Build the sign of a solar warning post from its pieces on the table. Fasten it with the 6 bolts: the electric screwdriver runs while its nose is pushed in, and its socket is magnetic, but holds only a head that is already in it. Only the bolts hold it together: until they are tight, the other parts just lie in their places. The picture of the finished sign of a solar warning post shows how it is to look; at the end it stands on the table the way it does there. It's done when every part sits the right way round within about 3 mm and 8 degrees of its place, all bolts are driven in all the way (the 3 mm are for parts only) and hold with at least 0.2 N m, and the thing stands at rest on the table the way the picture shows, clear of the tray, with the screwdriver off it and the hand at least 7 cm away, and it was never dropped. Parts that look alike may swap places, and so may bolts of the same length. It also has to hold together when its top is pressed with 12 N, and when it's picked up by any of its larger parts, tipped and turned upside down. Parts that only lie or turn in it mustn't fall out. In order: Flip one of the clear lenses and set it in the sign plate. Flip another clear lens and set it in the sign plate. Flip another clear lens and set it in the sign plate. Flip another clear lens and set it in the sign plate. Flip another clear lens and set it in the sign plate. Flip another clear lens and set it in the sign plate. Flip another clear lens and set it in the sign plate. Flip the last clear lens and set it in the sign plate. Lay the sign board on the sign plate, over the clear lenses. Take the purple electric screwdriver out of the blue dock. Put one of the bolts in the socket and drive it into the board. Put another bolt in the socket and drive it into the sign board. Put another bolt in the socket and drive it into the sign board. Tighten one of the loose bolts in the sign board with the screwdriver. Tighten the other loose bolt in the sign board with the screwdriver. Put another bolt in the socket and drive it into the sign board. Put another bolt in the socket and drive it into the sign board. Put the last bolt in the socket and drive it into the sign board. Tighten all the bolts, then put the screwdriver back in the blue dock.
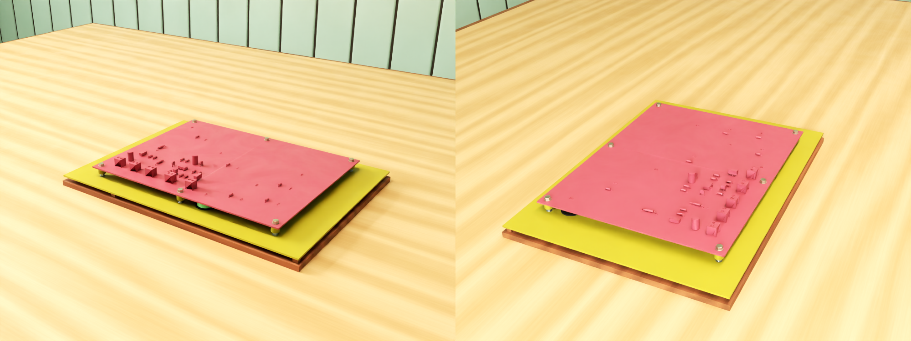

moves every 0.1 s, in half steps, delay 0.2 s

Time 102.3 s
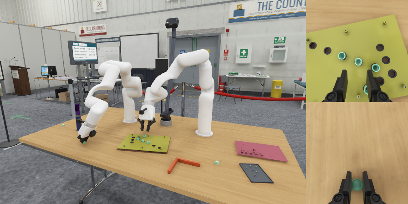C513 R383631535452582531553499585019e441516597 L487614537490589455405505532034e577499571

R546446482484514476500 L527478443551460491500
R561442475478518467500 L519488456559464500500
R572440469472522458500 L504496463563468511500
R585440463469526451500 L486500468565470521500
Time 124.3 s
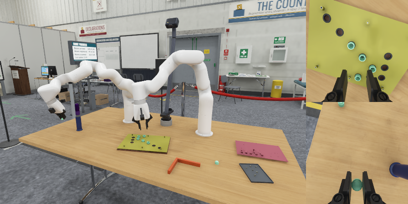C513 R322610598522591536596487475019e405524607 L483609531505599515401507486034e565503570

R551444408476496490500 L465488441552484554500
R555448409478496490500 L462478432542484558500
R560456412478498488500 L461466428533484559500
R562462412476498488500 L466452423525484561500
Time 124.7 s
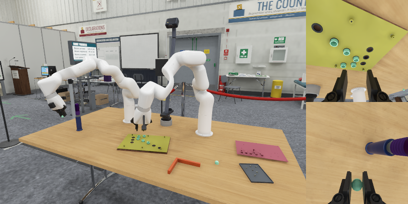C513 R333599580527594522595477481019e410519609 L476606519468583545406478474034e562505560

R562466414476496488500 L470436420516484558500e505506469
R568470411476496488500 L479430416509484553500
R569480417478496488500 L483428426503486550500
R573484416476496488500 L489434427502484544500
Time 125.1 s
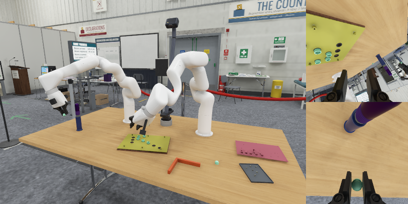C513 R344593564533594509594468487019e414515610 L471595505439563548421451463034e563506554

R575486418478496488500 L491444439500486536500
R579486419478496488500 L492458455499490529500
R582490421478496488500 L498472468499492518500
R582490423478496488500 L501482480500494510500
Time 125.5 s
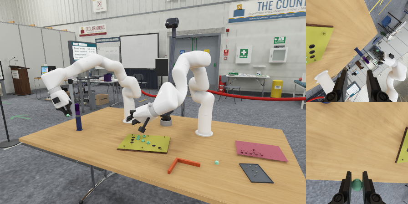C513 R360590547542591495591458496019e418512611 L469583493420544541440432457034e565507550

R587494426477496486500 L500490490499496506500
R588496432477496486500
R590500436479496485500
R590500436479496485500
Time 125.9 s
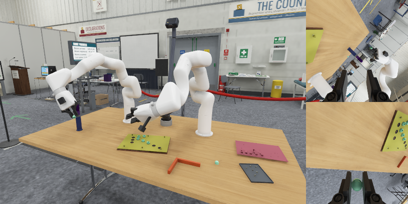C513 R377589532550585483586450506019e422510612 L469580490417540538445429456034e566506549

R597502437479496485500 L500500500
R596496443481496485500
R596490447481496485500
R599490450481496485500
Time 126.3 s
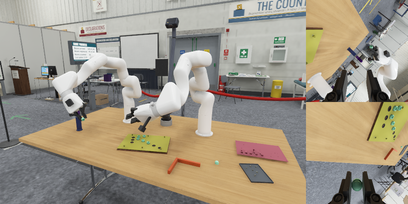C513 R399588518560575473580442517019e426508612 L469580490417540538445429456034e566506549

R602488454481496485500
R605486460483496485500
R607484463483496483500
R606482465483496483500
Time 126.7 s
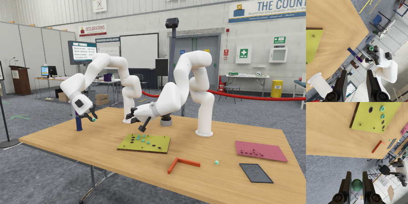C513 R418586510568565467573437526019e430507613 L469580490417540538445429456034e566506549

R611484471485496482500
R618484478485496482500
R611484485485496484500
R598488489487496486500
